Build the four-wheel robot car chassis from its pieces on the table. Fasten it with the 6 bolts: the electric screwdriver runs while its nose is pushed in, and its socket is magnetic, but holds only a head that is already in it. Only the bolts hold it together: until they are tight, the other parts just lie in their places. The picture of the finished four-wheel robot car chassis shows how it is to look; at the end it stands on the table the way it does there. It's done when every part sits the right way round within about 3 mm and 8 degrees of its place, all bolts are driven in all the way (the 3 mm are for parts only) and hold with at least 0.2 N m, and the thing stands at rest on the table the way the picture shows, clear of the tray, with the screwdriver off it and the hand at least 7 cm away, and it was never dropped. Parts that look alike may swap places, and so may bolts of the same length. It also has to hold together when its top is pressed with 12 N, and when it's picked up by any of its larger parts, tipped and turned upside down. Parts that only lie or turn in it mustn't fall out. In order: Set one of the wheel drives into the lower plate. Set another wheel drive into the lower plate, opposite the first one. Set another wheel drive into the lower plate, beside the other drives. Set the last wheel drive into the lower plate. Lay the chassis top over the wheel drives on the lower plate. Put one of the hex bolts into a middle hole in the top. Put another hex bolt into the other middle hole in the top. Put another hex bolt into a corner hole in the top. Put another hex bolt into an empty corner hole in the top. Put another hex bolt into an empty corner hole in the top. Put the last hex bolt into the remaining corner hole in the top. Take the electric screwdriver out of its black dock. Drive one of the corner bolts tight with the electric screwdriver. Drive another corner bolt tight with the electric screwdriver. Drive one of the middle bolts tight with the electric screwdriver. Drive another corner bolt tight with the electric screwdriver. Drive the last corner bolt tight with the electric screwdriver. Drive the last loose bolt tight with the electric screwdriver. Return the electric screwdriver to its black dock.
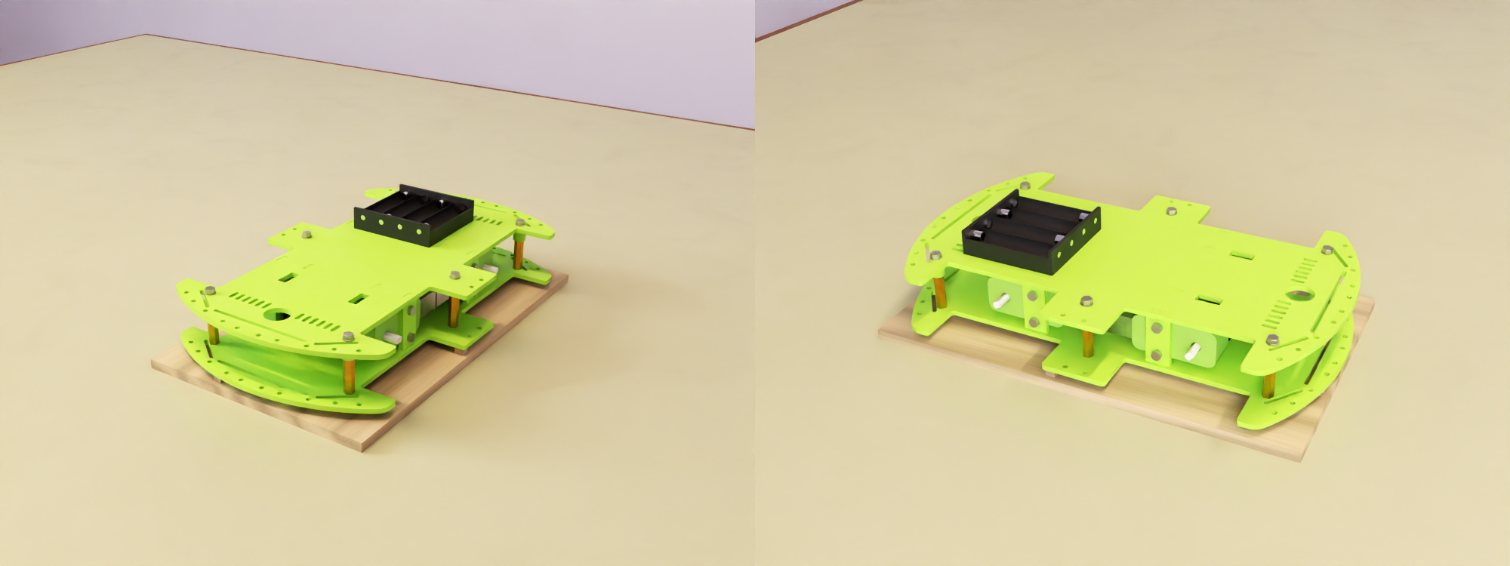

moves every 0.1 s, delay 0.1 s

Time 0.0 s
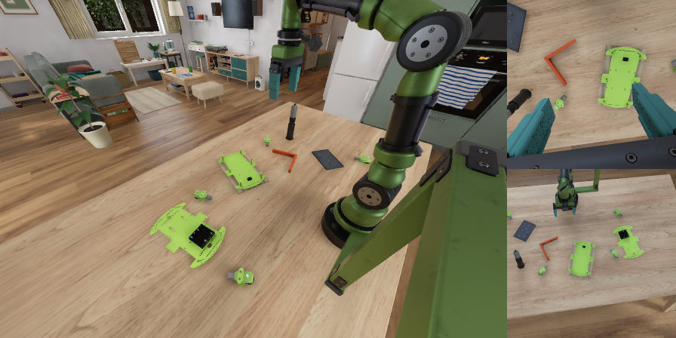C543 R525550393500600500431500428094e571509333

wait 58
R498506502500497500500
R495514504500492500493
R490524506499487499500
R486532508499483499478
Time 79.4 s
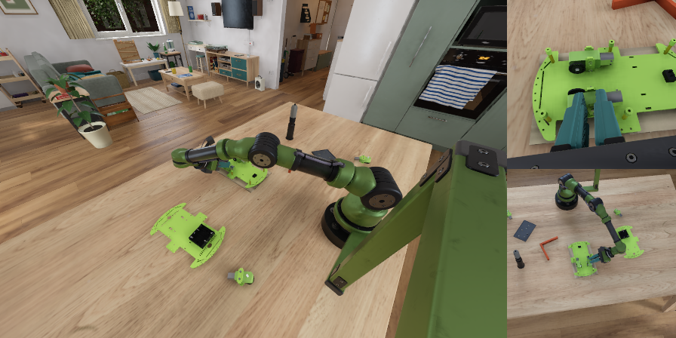C543 R470628398557561556577485438013e506568341

R500500500503500504500
R500500499504499505500
R500500499504499505500
R500500499503500505500
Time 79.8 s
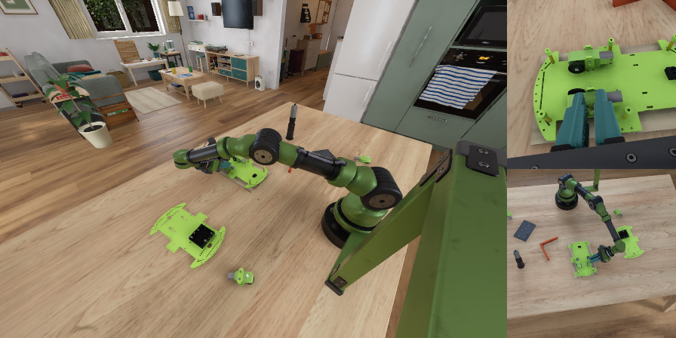C543 R470628397553561559578493437013e508563340

R500499499503500505500
R500499499503500504500
R500499499
R500500499501500501500
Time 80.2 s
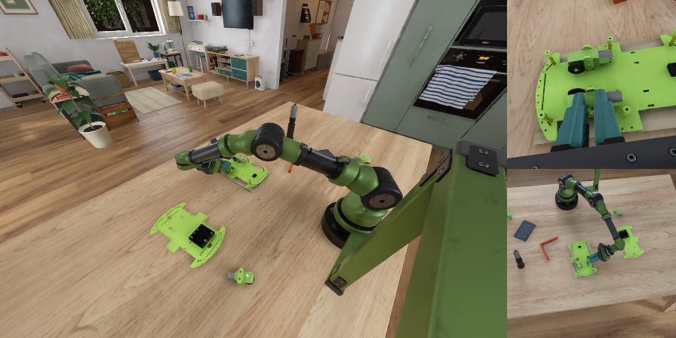C543 R471628397550561561578499437013e508560339

hold
R500501500
R501501500
hold
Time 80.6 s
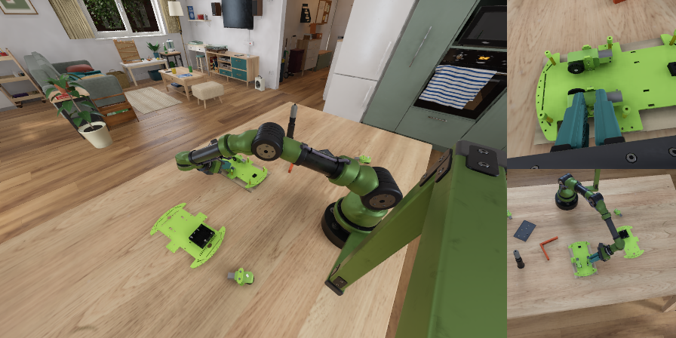C543 R471628397550561561578500437013e509559339

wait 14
R500501500500500500514
R500501500500500500511
hold
hold
R500500500
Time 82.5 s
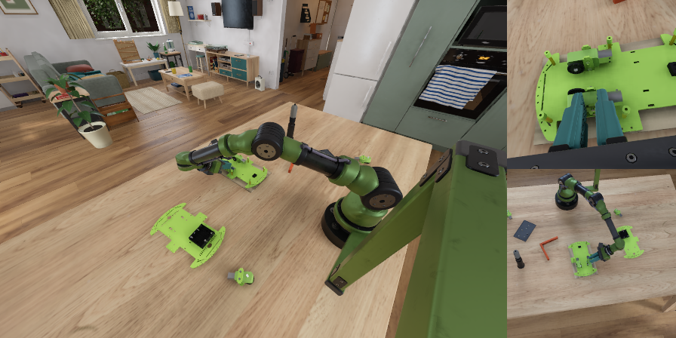C543 R471629397550561561578500437024e509559339

hold
hold
hold
hold
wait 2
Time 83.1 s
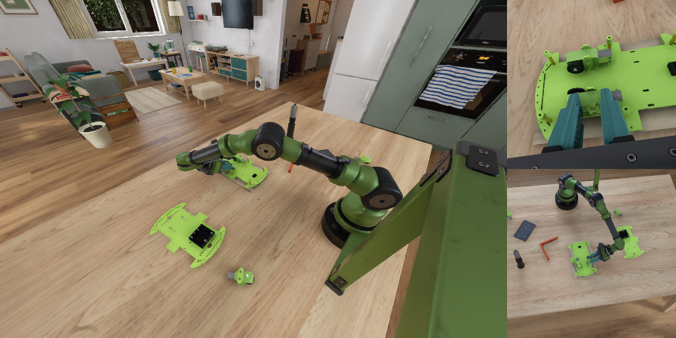C543 R471629397550561561578500437024e509559339

hold
hold
hold
hold
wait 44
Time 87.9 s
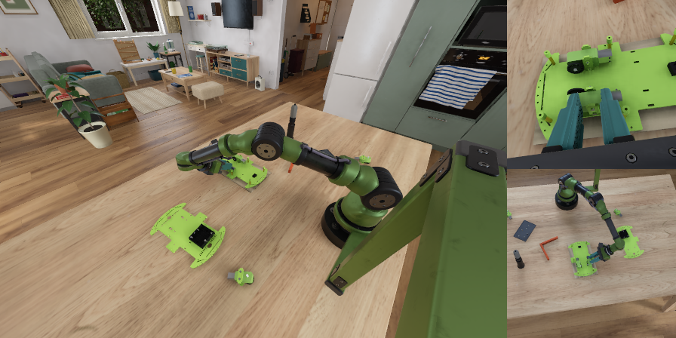C543 R471629397550561561578500437024e509559339

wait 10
R497494496
R494486491
R492481483499502501500
R493481475499504502500
R499489463498508504500
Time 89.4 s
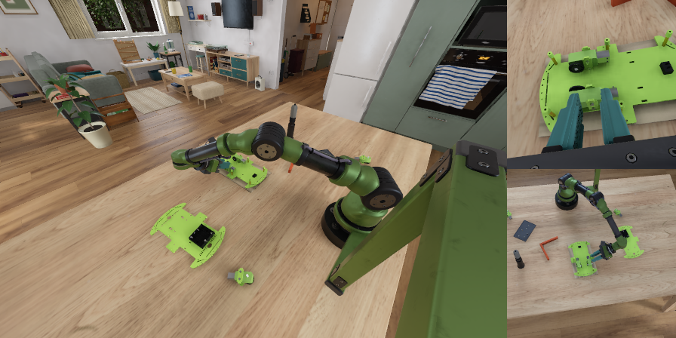C543 R468623391550562560577500436024e509557335

R505499453497512506500
R509505448496514507500
R510506445496515508504
R509505445496515507500
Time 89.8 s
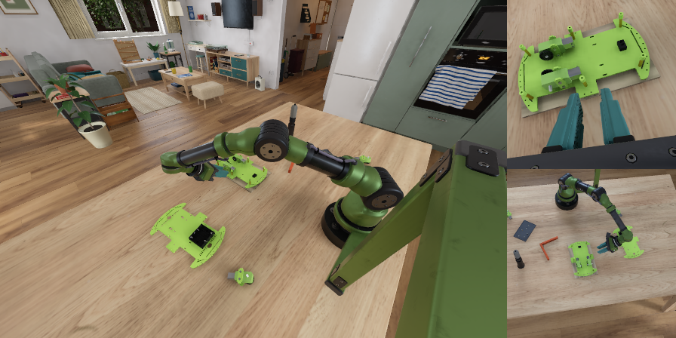C543 R470622371553570548564504423024e510551329

R508505446496515507500
R507505447496516507500
R507505447495516506500
R506504447495515506500
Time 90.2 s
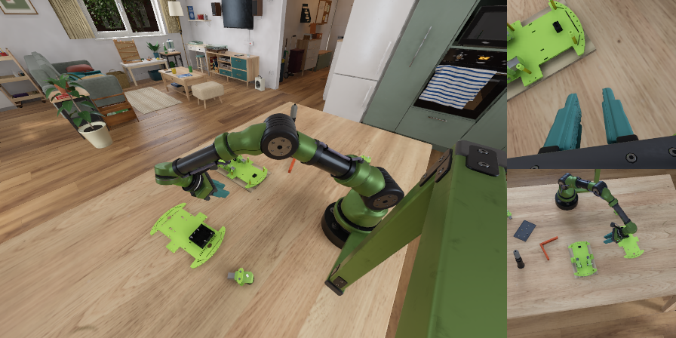C543 R473624348554578532545505411028e513547324

R506504448496516506500
R506502448496516506500
R507500447496515505503
R507498447496515505500
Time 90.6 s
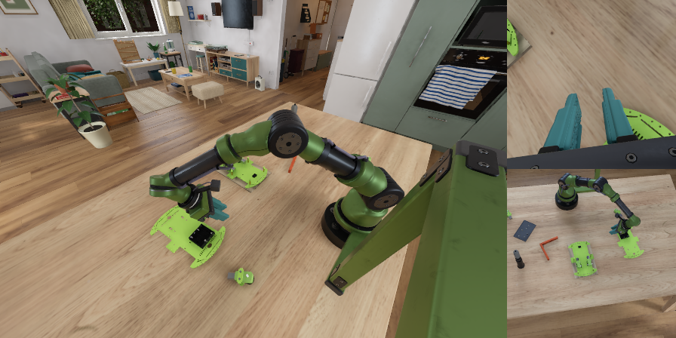C543 R475626325552584514523503403028e515542320

R507498446496515506500
R507498447497515506500
R508498447497515506503
R507503452497514505495
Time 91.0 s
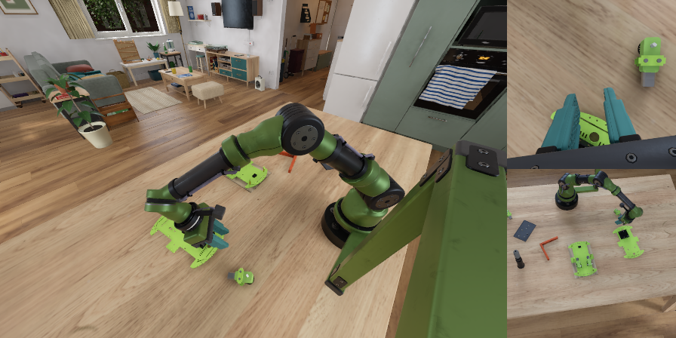C543 R478625302546589499501499400031e520537315

R507509460497512504500
R504516475498508503500
R501518490
R500514498
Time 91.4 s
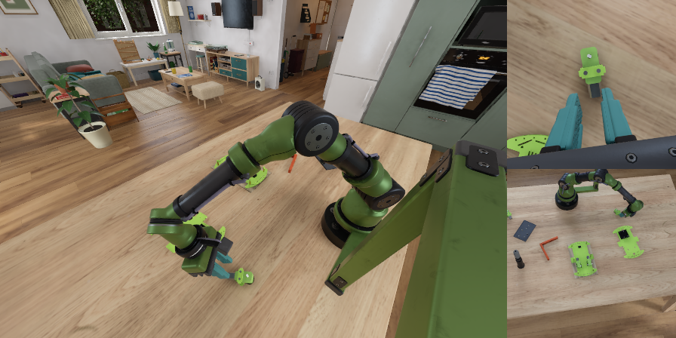C543 R480630288541591490486495401026e520537312

hold
hold
hold
hold
hold
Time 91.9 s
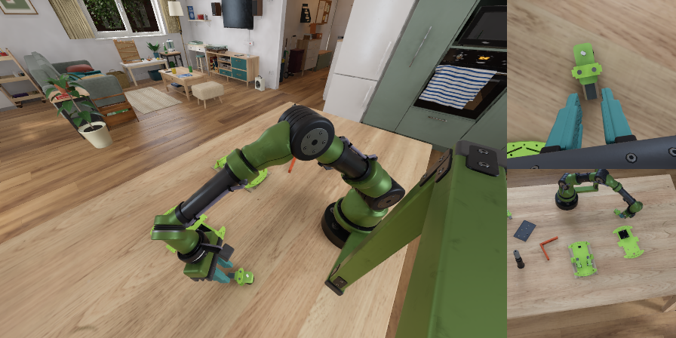C543 R480632287540591490486495401026e519538312

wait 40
R500500500499499500500
R500499501497496503500
R500498501494492506500
R501496502491487509500
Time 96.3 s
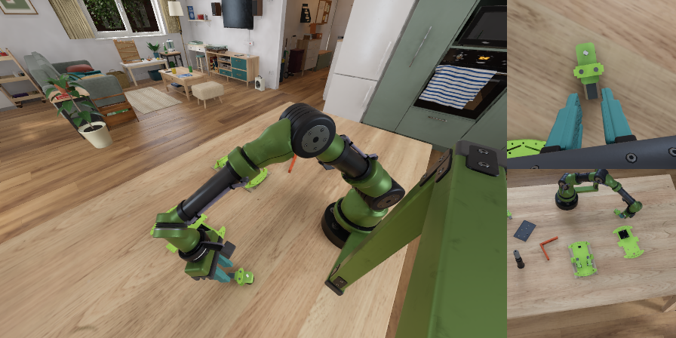C543 R480632288537592488493490401026e521536314

R502496503489484510500
R502497503488480512500
R502497503487477513500
R501497503487476513500
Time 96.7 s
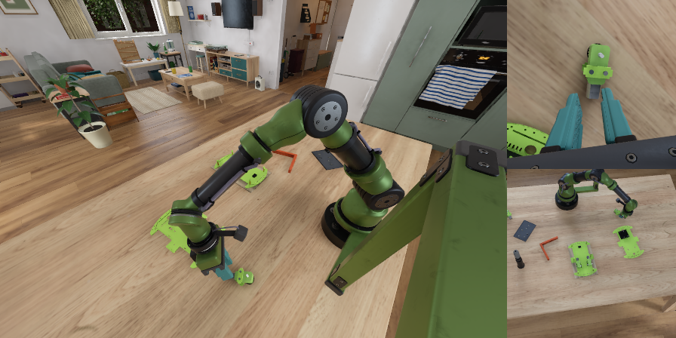C543 R481630289527595482519477405026e525531318

R501496502487476512500
R501496502488475511500
R502497502488475511500
R503498503488475512500
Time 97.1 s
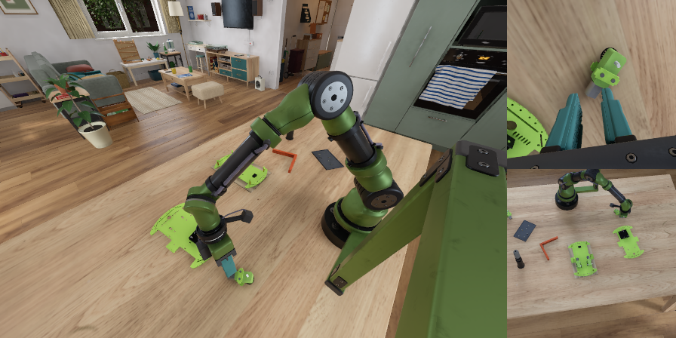C543 R481629290517594472561467428026e529527328

R504498503487475512500
R506498504487475511500
R508498506488476511500
R510497507489478511500
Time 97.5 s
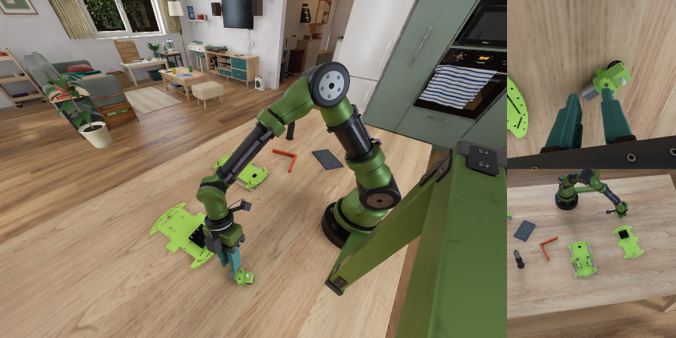C543 R484628292513591460587470461026e532526338

R511497507490480510500
R511497505492485508500
R509498503494489506500
R505499502
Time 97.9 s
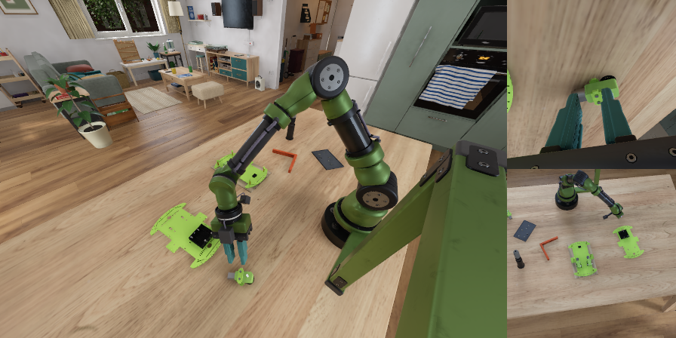C543 R488627294512587452597479486026e536526346

R502500501499498501500
hold
R500500500
hold
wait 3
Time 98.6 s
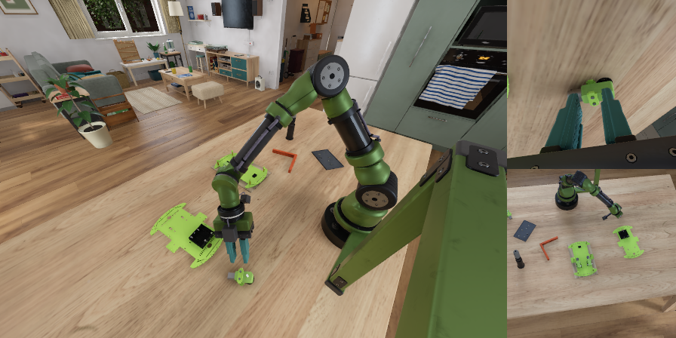C543 R489627294512587452597480488026e536526346

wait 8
R500502498
R502508495
R503513492
R503513492
R501510493
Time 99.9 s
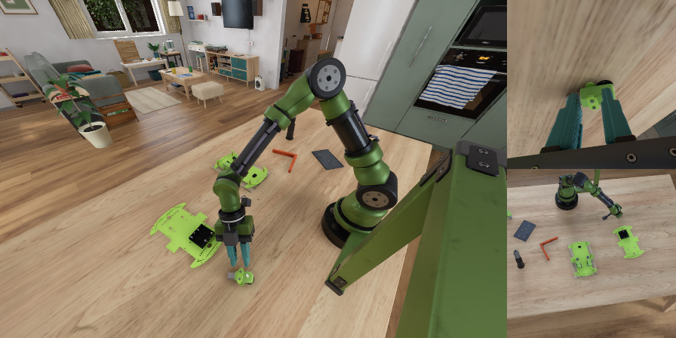C543 R490631292512587452597480488026e533528346

R501508496
R501505498
R500502499
hold
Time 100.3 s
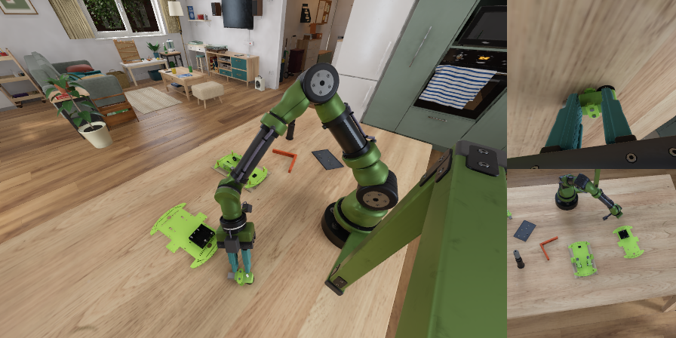C543 R490634290512587452597480488026e532529346

hold
R500500500500500500474
hold
hold
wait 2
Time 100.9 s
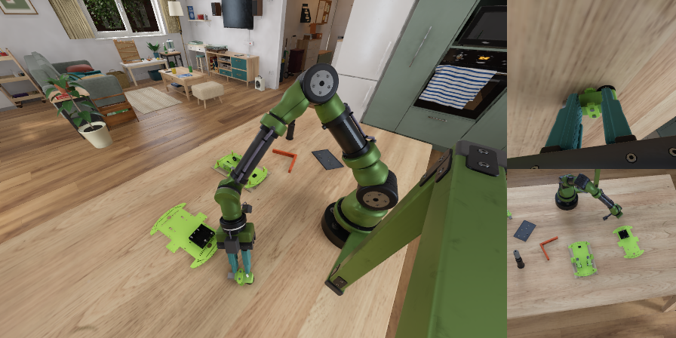C543 R490634290512587452597480488015e532529346

hold
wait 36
R500497501
R500489501
R499481504501501500500
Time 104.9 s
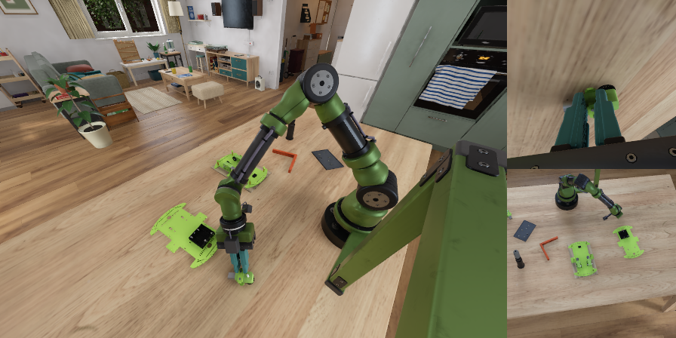C543 R490633290512587452597480488013e533528346

R495475514505502500500
R489475526510502500500
R485481539516504501500
R485488547520505501500
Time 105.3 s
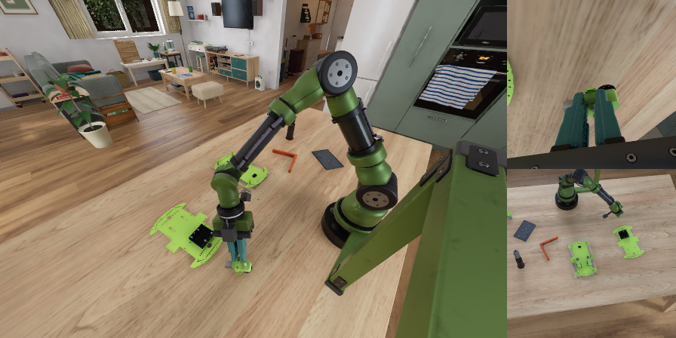C543 R488624296511590458597481484013e538523343

R488490552522506500500
R492490555523506498500
R497490557524506497500
R500492558525507497500
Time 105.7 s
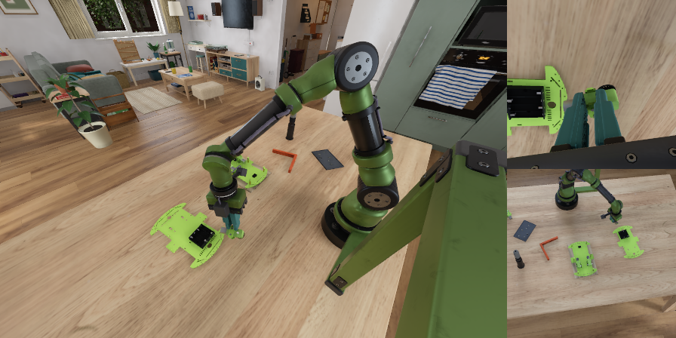C543 R483618321510599491594488470013e542519336

R502494558525508497500
R503495558525508496500
R503495558525508495500
R503495557526510494500
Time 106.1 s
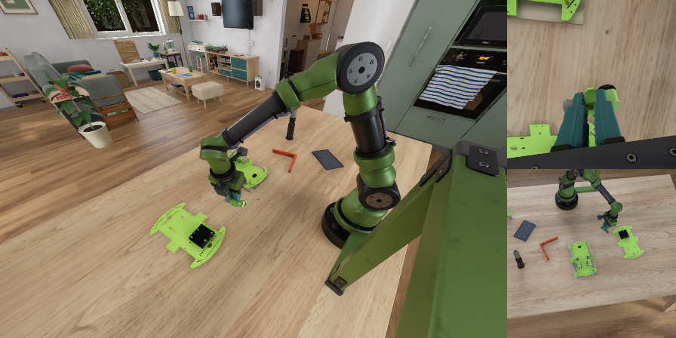C543 R485615346517595525590496456013e540520334

R503495555527511493500
R503496552527511491500
R504500551526512490500
R504507548524511491500
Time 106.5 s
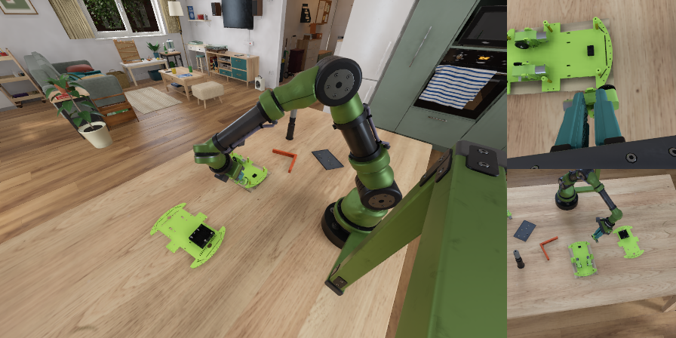C543 R486613369534577555581505442013e530527332

R504517538519508493500
R502524526513505495500
R500525514507503497500
R499521504
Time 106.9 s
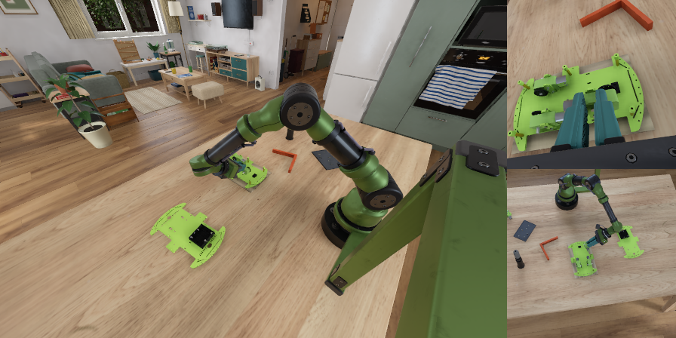C543 R488619383547559566575513435013e520537333

R499512500
hold
hold
hold
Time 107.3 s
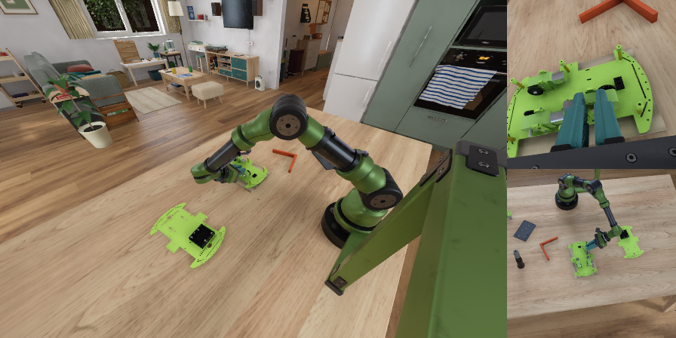C543 R488624384548557566574513434013e517541333

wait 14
R499502500500499500500
R498504501
R498504501
R497503501
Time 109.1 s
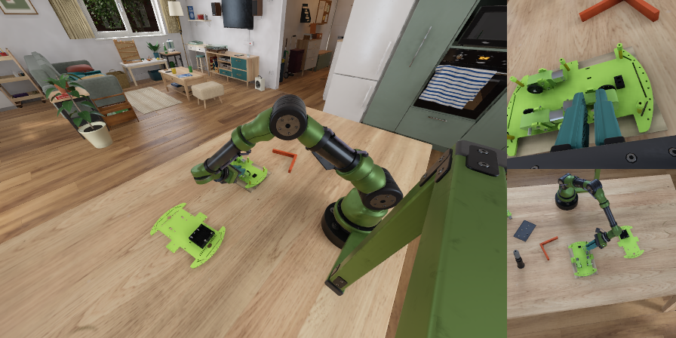C543 R487626384548557567575513435013e517542334

R497503501
R498503501
R499503501
hold
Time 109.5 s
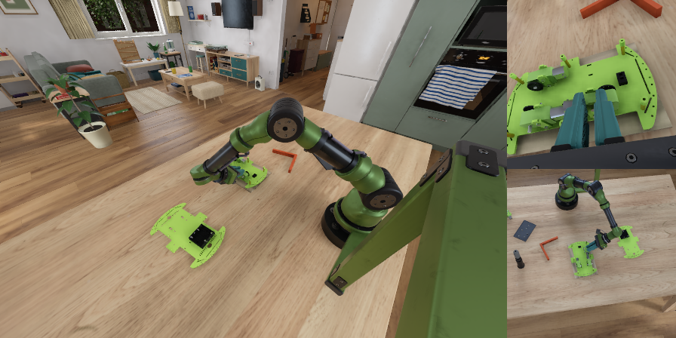C543 R486627384548557567575513435013e516543334

R500502501
R501502501
hold
hold
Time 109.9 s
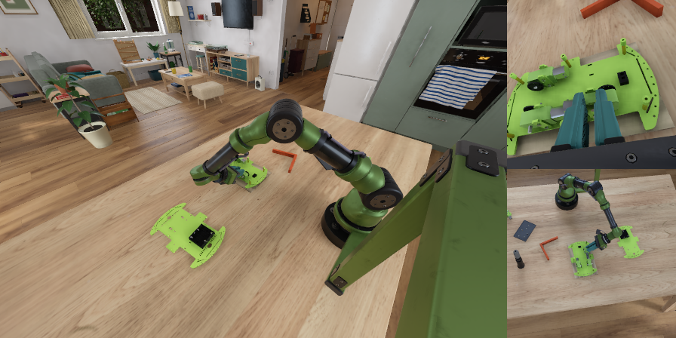C543 R486627385548556567575513435013e516543334

R502502501
hold
R501502501
R501501501500500500500
R500501500502500498500
R499502499504500496500
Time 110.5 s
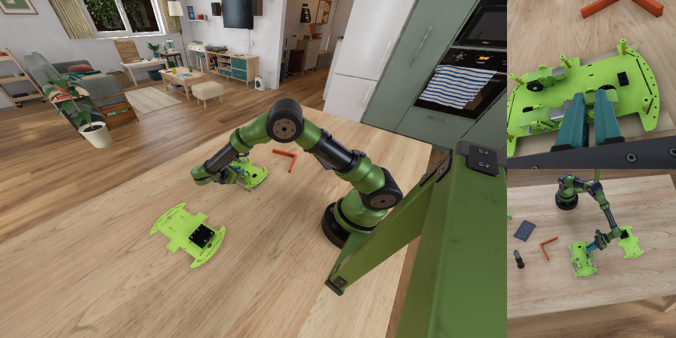C543 R486627385548556567575514435013e515544333

R499502499505501496500
R499502499505501497500
R500502499504500497500
R500501499502500498500
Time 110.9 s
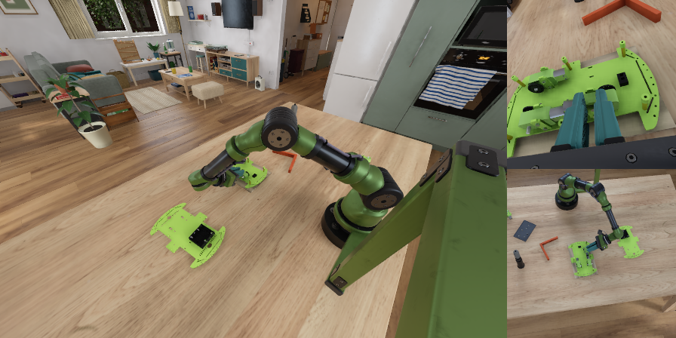C543 R486628384552549570575514435013e513547331

R501501499
R501501499
R501501499
R501501499500500499500
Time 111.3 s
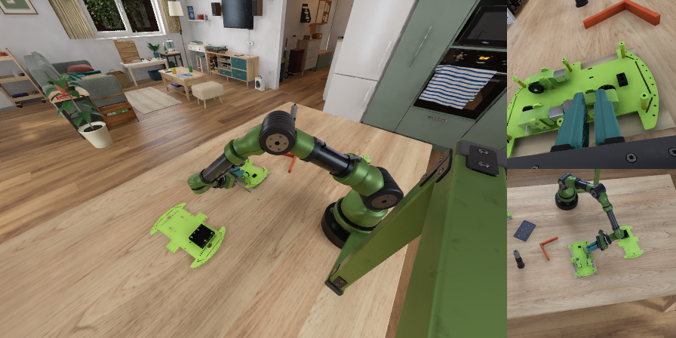C543 R486628384552547571575514436013e512548330

R500501499498500497500
R500500500496500496500
R500500501496500495500
R499501500496501495500
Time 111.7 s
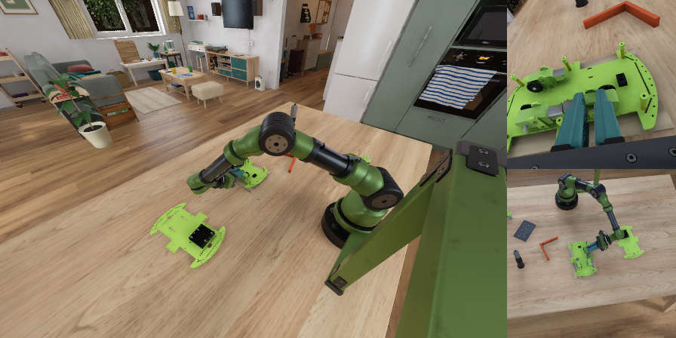C543 R486628384554547570576509436013e511550331

R499501500496501495500
R499500500497500496500
R499500500498500497500
R499500500
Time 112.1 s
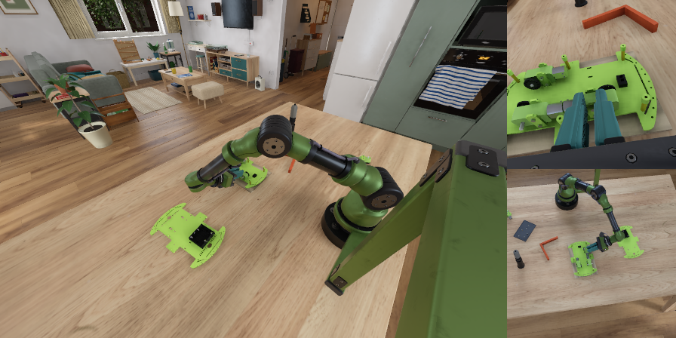C543 R485628384557546568576502435013e511551331

hold
R499501500499500500500
hold
hold
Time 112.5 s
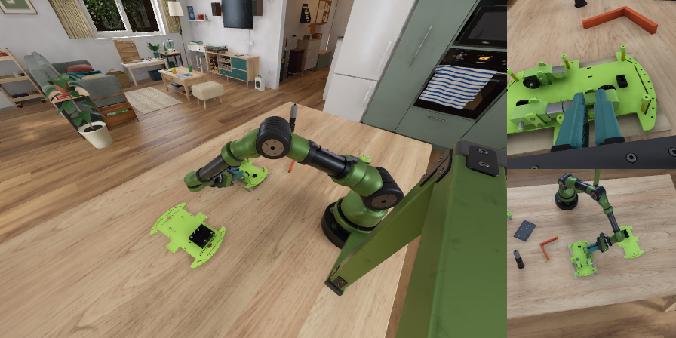C543 R485628384558546567576500435013e510552331

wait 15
R499501500500500501514
R499501500500500501511
hold
hold
hold
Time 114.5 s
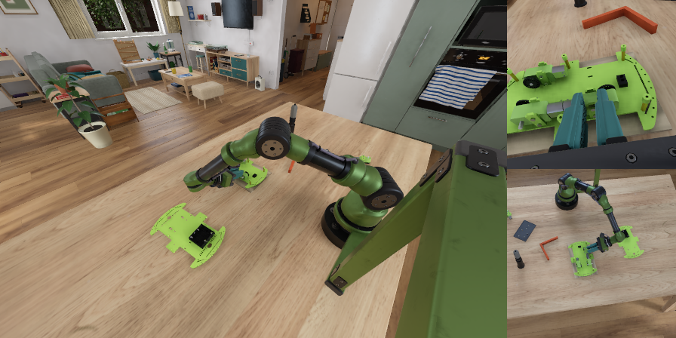C543 R485629384558546567576500435026e510552331

hold
hold
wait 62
R500498499
R496493495
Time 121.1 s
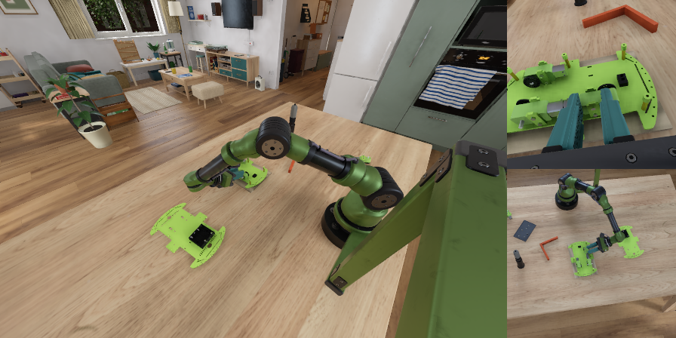C543 R485628384558547567576500435024e510552331

R495486490500501500500
R501479489502505502500
R512475492504510505500
R529479501506515508500
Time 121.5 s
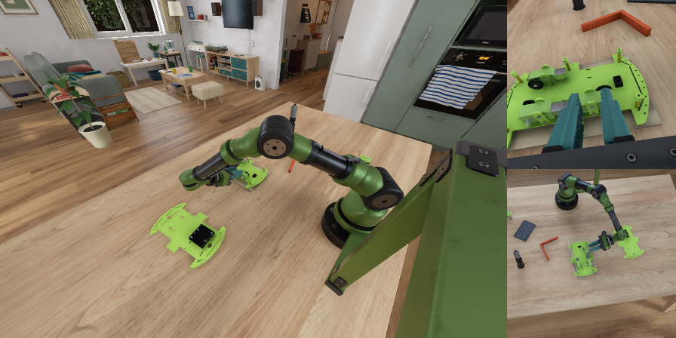C543 R485622381560547565572503431024e512548329

R543485509507519510500
R550491513508522511500
R550494513508522512500
R550497514508522512500
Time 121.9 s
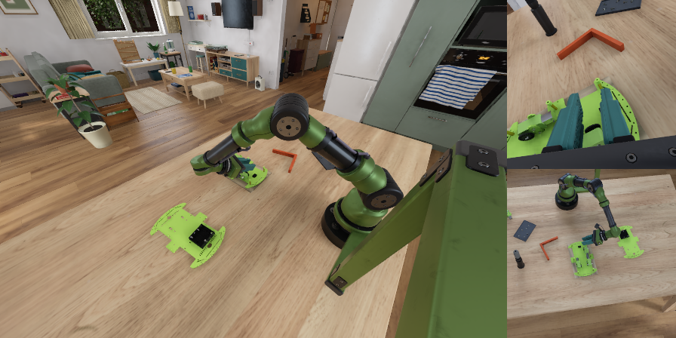C543 R503616384569550552548521415024e521536334

R549499514508522511500e523480519
R549500514508522511500
R549499514508522512504
R549499514508522512500
